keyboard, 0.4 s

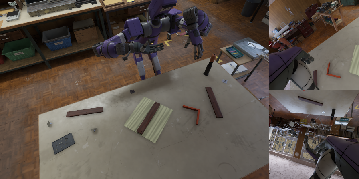R 94 576 777, 71 -65 -28, 71 66 27, 96, tips 15 -12 123, 21 106 124, 4 106 125, -13 107 122. L 324 661 798, 0 100 0, -37 0 93, 96, tips 15 12 123, 21 -106 124, 4 -106 125, -13 -107 122. Base. Camera 1119, -4 79 61, 100 5 0

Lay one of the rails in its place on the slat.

R> d26 f30 s57 i55 q5 l19
